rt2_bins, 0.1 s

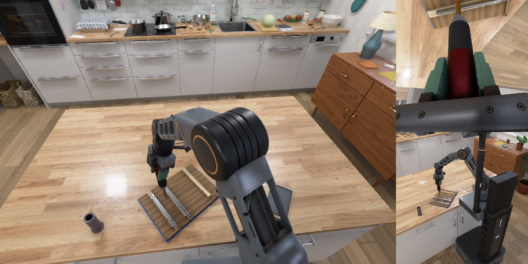R 453 275 235, -17 21 -96, -80 -60 1, 34. Base. Camera 23 161 829, 73 -5 -68, -7 -100 0

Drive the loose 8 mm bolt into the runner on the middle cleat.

0 139 129 127 128 128 128 251 128 128 128
